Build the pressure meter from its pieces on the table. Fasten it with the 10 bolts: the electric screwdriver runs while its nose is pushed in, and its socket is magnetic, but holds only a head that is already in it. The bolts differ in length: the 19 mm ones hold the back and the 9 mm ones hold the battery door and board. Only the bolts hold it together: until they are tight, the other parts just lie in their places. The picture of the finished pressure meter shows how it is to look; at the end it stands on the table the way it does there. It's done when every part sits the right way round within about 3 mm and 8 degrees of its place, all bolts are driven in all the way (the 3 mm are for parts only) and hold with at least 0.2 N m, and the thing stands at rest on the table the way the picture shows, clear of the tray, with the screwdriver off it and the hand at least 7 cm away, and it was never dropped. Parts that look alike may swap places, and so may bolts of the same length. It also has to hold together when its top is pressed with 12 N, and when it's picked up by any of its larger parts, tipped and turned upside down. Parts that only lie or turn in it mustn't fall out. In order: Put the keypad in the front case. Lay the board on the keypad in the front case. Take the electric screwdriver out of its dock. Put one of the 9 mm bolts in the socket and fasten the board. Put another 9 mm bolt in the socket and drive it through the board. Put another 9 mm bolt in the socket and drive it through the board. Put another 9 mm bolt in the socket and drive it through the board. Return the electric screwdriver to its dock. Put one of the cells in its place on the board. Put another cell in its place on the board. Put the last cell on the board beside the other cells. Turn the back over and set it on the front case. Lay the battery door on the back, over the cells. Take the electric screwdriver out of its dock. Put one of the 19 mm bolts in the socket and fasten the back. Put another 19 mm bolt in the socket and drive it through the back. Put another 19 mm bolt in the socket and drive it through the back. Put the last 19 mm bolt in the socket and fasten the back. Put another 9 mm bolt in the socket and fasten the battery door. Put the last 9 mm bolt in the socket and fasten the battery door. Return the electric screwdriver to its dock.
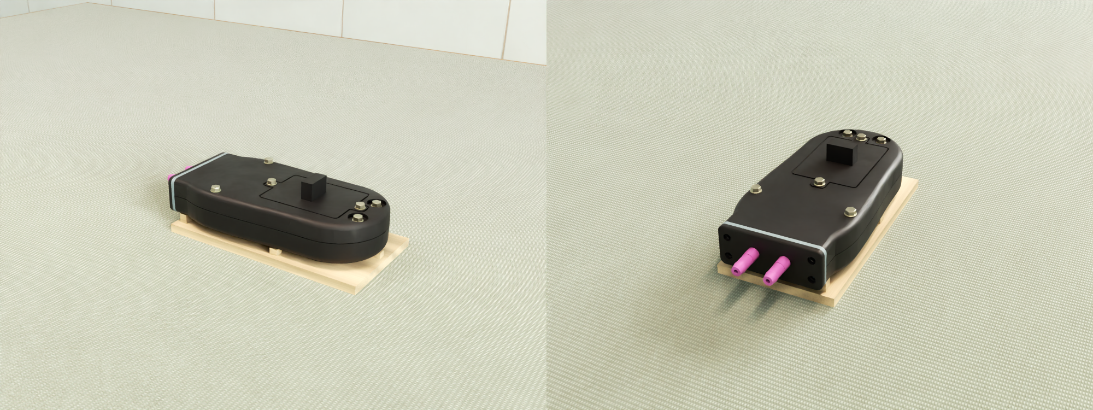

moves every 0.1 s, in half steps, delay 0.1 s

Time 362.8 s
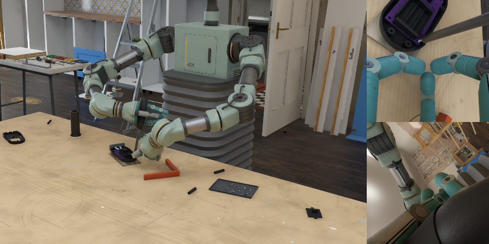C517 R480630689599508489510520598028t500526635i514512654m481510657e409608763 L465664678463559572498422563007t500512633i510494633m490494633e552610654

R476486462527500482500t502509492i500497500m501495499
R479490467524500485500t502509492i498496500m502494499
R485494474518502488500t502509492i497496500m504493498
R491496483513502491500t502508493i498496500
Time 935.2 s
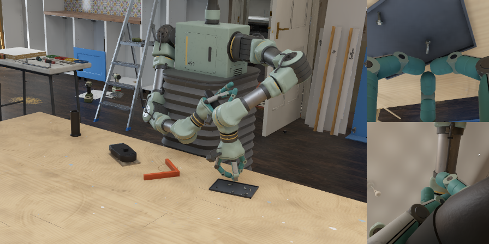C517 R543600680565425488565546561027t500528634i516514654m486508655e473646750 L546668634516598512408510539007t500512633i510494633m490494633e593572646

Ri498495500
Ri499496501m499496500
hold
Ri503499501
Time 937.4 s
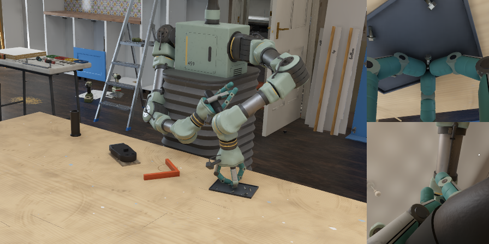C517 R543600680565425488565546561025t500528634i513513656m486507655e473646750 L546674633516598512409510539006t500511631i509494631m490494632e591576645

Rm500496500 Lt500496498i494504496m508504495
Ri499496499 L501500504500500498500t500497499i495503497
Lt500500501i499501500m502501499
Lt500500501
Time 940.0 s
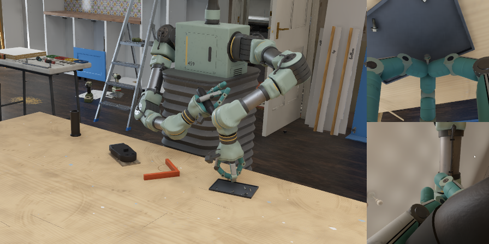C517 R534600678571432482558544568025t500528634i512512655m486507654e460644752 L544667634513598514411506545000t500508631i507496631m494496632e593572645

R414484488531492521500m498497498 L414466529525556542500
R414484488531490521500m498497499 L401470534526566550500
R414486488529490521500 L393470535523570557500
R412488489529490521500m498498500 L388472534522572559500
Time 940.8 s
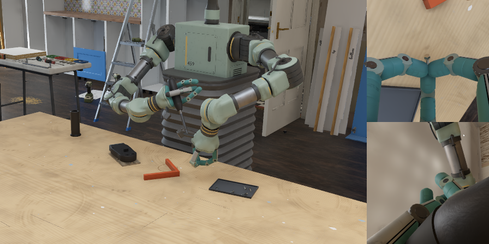C517 R507598674585456472543529585026t500528634i513512655m485507654e428626755 L512659645477590538471457585000t500508631i507496631m494496632e586578644

R416484490529490523500m500498501 L392474540500562573500
R414484488529490523500 L392476540497560576500
R414486486529490523500m501498500 L391476546494554575500
R418488488529492521500 L392476550491548569500e452550505
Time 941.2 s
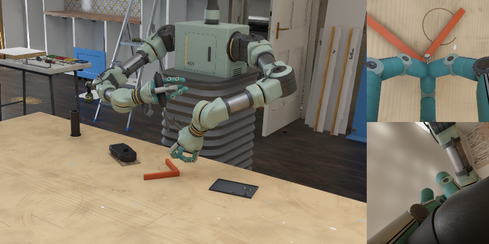C517 R495597672591471470536520591027t500528634i514513656m484508655e417613756 L494655651459577548517455588000t500508631i507496631m494496632e582586645

R433500491524492518500m501497500 L400478562494534550500
R451510491519494513500 L415480568
R474524493m501496500 L435484564499508515500
R491528494m501496500 L453488552499502506500
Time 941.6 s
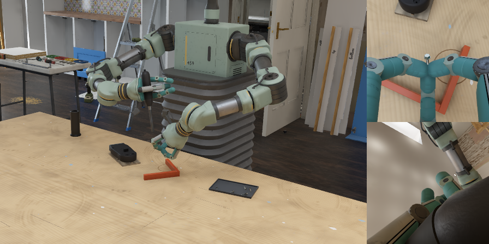C517 R486598670594480471532511594027t500528634i514513656m484509656e413604755 L480653660450569553539463584000t500508631i507496631m494496632e575590645

R501522496503500504500t501509491 L472490532
R504512499t501509491i498496499
Rt501509492m500496500
Rt501507494i498496499
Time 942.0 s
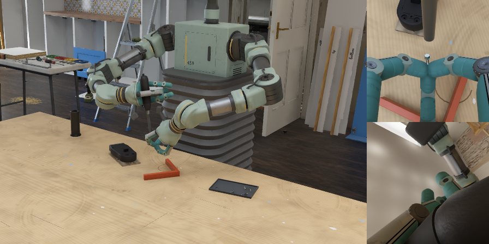C517 R486602669594482471531510594029t500530632i513512655m482510657e414605755 L477652663449568553540464584000t500508631i507496631m494496632e573591645

Rt501507494
Rt501507493m504494499 L501498504
hold
Rm504493498 L501498504
Rt501507494
Rt501507494m502495499
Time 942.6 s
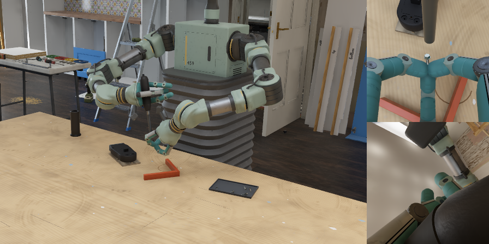C517 R486602669594482471531510594027t500529633i512512655m484508656e414605755 L476652664449568553539464584000t500508631i507496631m494496632e573591645

Rt501507494m503495498
Rt501507494i500497500
Rt501507494m503495498
Rm503495499
Rt501508493m501496500
Rt501508493m500497500
Rt501508493
Rt501508493
Rt501508493m500497499
Rt501508493
Rt501508493
Rt501508493i498496499m502496499
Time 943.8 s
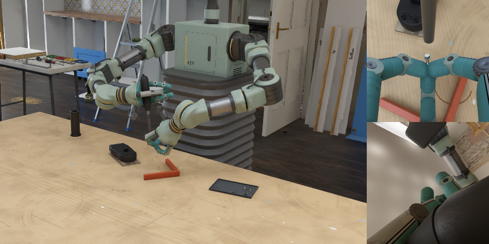C517 R486602669594482471531510594025t500527635i513512655m486507655e414605755 L476652664449568553539464584000t500508631i507496631m494496632e573591645

Rt501508493
Rt501508493
Rt501508493
Rt501508493
Rt501508493m500497500
Rt501508493i500498500
Rt501508493m500497500
Rt501508493m499498500
Rt501508493m498498501
Rt501508493
Rt501508493
Rt501508493
Rt501508493m503495499
Rt501508493
Rt501508493m504494498
Rt501508493
Rt501508493i499496499
Rt501508493
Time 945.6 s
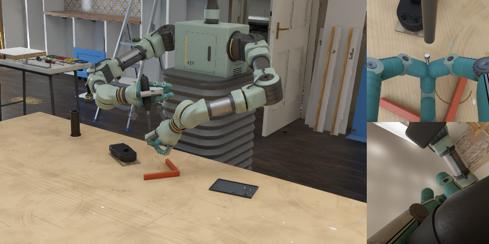C517 R486602669594482471531510594025t500527635i512512655m485508655e414605755 L476652664449568553539464584000t500508631i507496631m494496632e573591645

Rt501508493
Rt501508493
Rt501508493i499496500
Rt501508493i500497500
Rt501508493
Rt501508493m499497500
Rt501508493
Rt501508493i500497500
Rt501508493
Rt501508493
Rt501508493
Rt501508493m501496499
Rt501508493
Rt501508493
Rt501508493m501496500
Rt501508493i499496499
Rt501508493
Rt501508493m500496500
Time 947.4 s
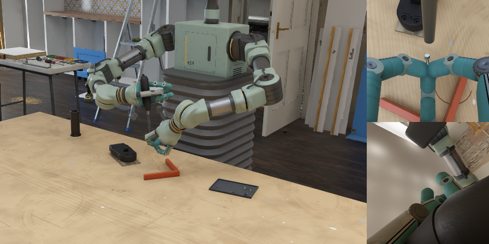C517 R486602669594482471531510594026t500527635i512512655m483509656e414605755 L476652664449568553539464584000t500508631i507496631m494496632e573591645

Rt501508493
Rt501508493i499496500
Rt501508493m504494498
Rt501508493i499496500
Rt501508493
Rt501508493i499496499m503494498
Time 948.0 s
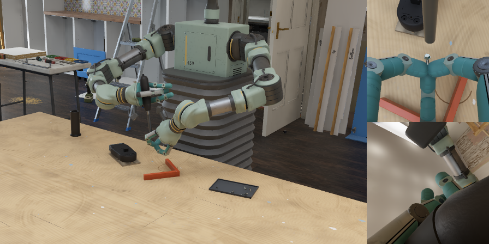C517 R486602669594482471531510594026t500527635i513513656m485508656e414605755 L476652664449568553539464584000t500508631i507496631m494496632e573591645

Rt501508493i500496500m501495499
Rt501508493i500496499
Rt501508493i499496499m500496499
Rt501508493m500496498
Rt501508493m499496498
Rt501508493i499496500
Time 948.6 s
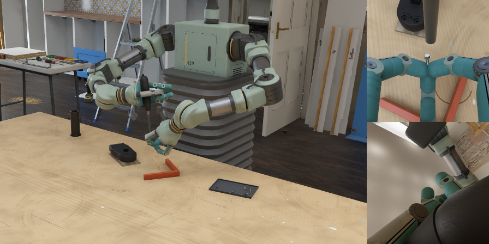C517 R486602669594482471531510594025t500527635i513512655m486508656e414605755 L476652664449568553539464584000t500508631i507496631m494496632e573591645

Rt501508493m499496498
Rt501508493m499496497
Rt501508493i499497499m497498499
Rt501508493i499496499m494499500
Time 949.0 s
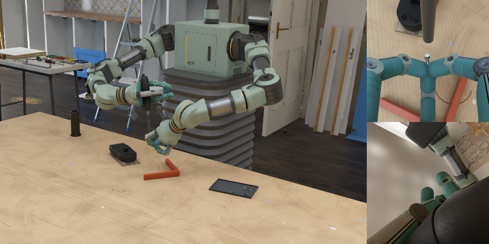C517 R486602669594482471531510594024t500527635i513512656m487506653e414605755 L476652664449568553539464584000t500508631i507496631m494496632e573591645

Rt501508493i499497499m497498501
Rt501508493m493501502
Rt501508493m500497501
Rt501508493m501497500
Rt501508493m503496500
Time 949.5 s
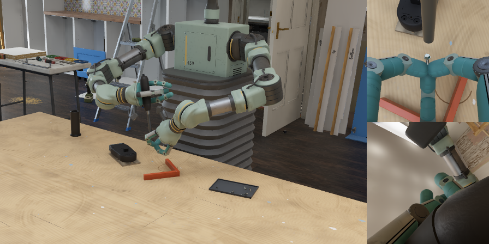C517 R486602669594482471531510594026t500528635i512512655m483508655e414605755 L476652664449568553539464584000t500508631i507496631m494496632e573591645

R500500500500502500500t501508493m502497500
R499502496500504498500t501508493m500498500
R498504492499506496500t501508493m501497500
R500504490497506494500t501508493
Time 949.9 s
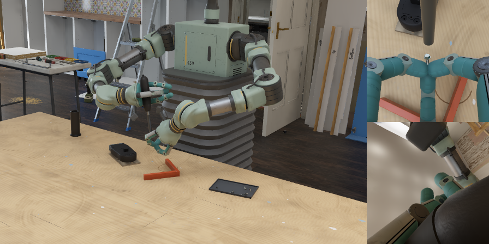C517 R485602668593481469533510594025t500527635i512512655m484508655e414607755 L476652664449568553539464584000t500508631i507496631m494496632e573591645

R500504490497506494500t501508493m502497500
R500506492497506494500t501508493m503496499
R501506496t501508493
Rt501508493
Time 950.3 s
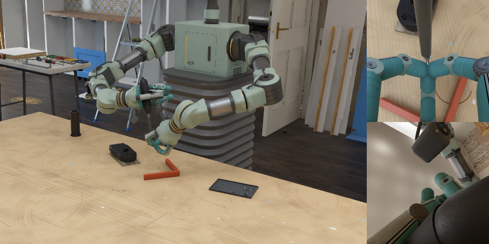C517 R485604666591477467536510593025t500527635i512512655m485508655e416610754 L476652664449568553539464584000t500508631i507496631m494496632e573591645

R502502502500502500500t501508493i499497500
Rt501508493
Rt501508493i500497500
R501500504t501508493m500496499
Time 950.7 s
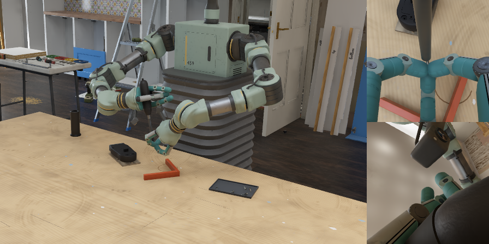C517 R485604666591476466537510592025t500527635i512512655m486508655e417610755 L477652664449568553539464584000t500508631i507496631m494496632e573591645

Rt501508493
R499500504t501508493
R499500504t501508493m501496499
R499500504t501508493m502496499
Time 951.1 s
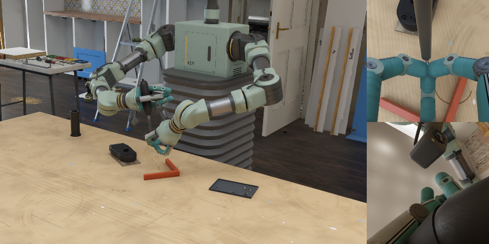C517 R485605666591477466537510592024t500527635i513512655m486507655e417610755 L476652664449568553539464584000t500508631i507496631m494496632e573591645

R499500504t501508493i500497500
R497500507t501508493
R487500515493500493500t501508493
R474498525484500483500t501508493m501496500e509530513 L500494502
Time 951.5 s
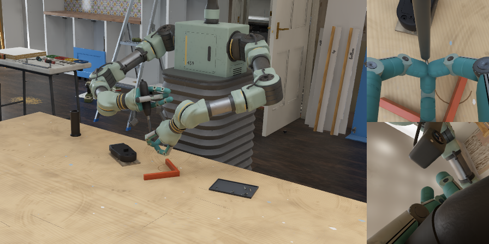C517 R485605666591476466537511592025t500527635i514513656m487507654e416611755 L477652664449568553539464584000t500508631i507496631m493496632e573591645

R464498536479500476500t501508493i499497500 Lt500498499
R461498538476500472500t501508493m500497500 Lm504502498
R461500538476500472500t501508493i498496499m499497500
R464502536476500472500t501508493i496494498
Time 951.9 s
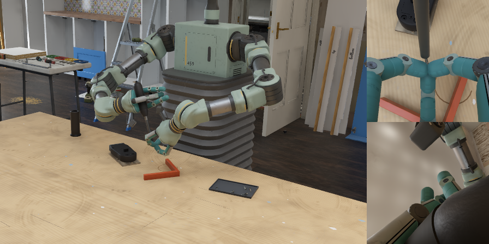C517 R479605671587461470539516591027t500527635i514514656m485508655e418617759 L476652663450568553539464584000t500508631i507496632m493496632e573591645

R470504532479500476500t501508493
R475506527482500479500t501508493i499496499
R485500517t501508493
R495494507497500496500t501508493 Lm505503497
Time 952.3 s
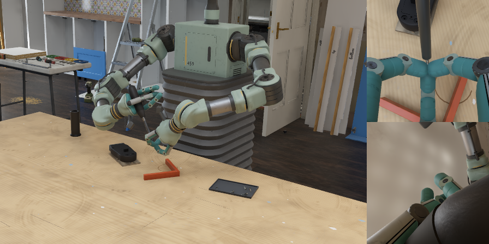C517 R474606676581448474541520589025t500527635i511512655m484508656e422623760 L477652663449568553539464584000t500508632i507496632m493496632e573591645

R504486501503500506500t501508493
R508480498508500509500t501508493 L501496504
R506474499508500511500t501508493 Lt500497499
R502468502508500511500t501508493
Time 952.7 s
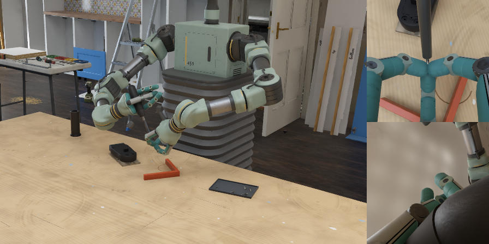C517 R475604675583450473541519589025t500527635i512512655m484508656e420622761 L476651664449568553540464584000t500508632i507496632m494497632e573591645

R501472504t501508493i501497500 Li496502498
R499482504505500505500t501508493
Rt501508493m502496499 Lt500497498i495503497m505503496
R501496504500500502500t501508493 Lt500496497i494504496m506503495
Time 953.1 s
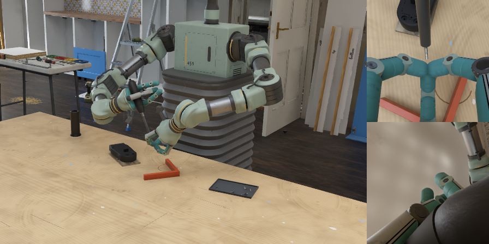C517 R475601675584454472540518590025t500527635i512512655m484508656e418619762 L476652664449568553540464584000t500508632i507496632m494497632e573591645

Rt501508493 Li494504495m507504495
Rt501508493 Lt500495497i493505495m508504494
Rt501508493
Rt501508493i501498501 Lm508504494
Rt501508493
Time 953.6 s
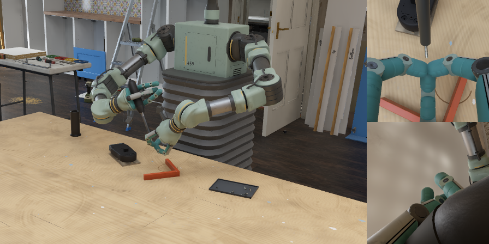C517 R475601675584454472540518590026t500527635i513513656m485508655e418619762 L476652664449568553539464584000t500507632i506496632m494497632e573591645

Rt501508493
Rt501508493i500497500 Lt500494497
Rt501508493i498496499
Rt501508493 Li493505494
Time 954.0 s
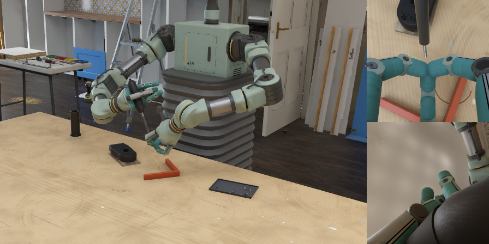C517 R475601675584454472540518590028t500527635i516514656m485508655e418619762 L477652664449568553539464584000t500507632i506495632m494497633e573591645

Rt501508493i499496499 Lm508505493
Rt501508493i499496499 Li492506494
Rt501508493i498496499
Rt501508493i498496499
Rt501508493
Rt501508493
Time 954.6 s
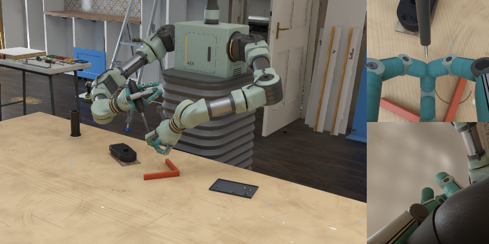C517 R475601675584454472540518590025t500527635i512512655m485508655e418619762 L476652664449568553539464584000t500507632i506495632m494497633e573591645

Rt501508493i499496500
Rt501508493m500496499
Rt501508493
Rt501508493
Rt501508493i500497500m501496499
Rt501508493
Rt501508493i501497500m500497500
Rt501508493i500497500
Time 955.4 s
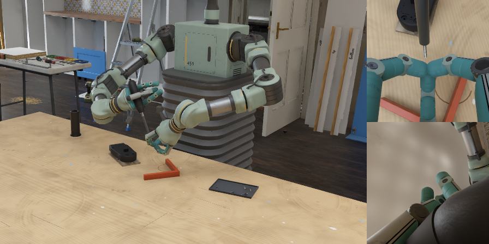C517 R475601675584454472540518590028t500527635i516514656m485508655e418619762 L476652664449568553539464584000t500507632i506495632m494497633e573591645

Rt501508493
Rt501508493
Rt501508493
Rt501508493i497495499
Rt501508493i496495498
Rt501508493
Rt501508493
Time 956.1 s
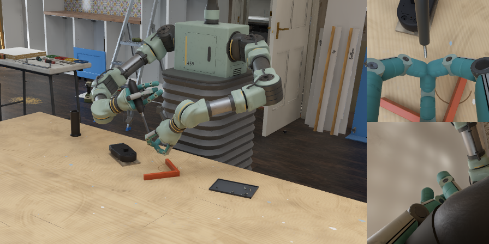C517 R475601675584454472540518590025t500527635i512512655m485508655e418619762 L476652664449568553539464584000t500507632i506495632m494497633e573591645

Rt501508493i499496499
Rt501508493i498496498
Rt501508493i500497499
Rt501508493
Rt501508493i502498501
Rt501508493i503498501
R501492504t501508493i502498501
R495480507t501508493i500497500
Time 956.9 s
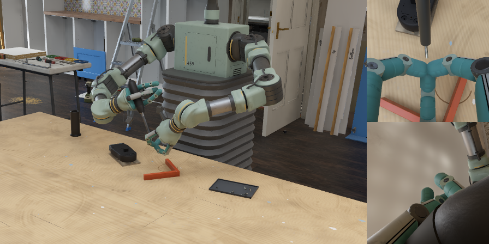C517 R475601675584454472540518590025t500527635i512512655m485508655e418619762 L476652664449568553539464584000t500507632i506495632m494497633e573591645

R488472513t501508493 L502496502i493505494
R478470521504504499500t501508493i498496499 L510498500498500500500t500498498i496503497m504503496
R466478525512508498500t501508493 L514502508496498501500t500502500i501501499m499499499
R453494530520514496500t501508493i500497500 L505510534490496500500t500505500i504499500m495497500
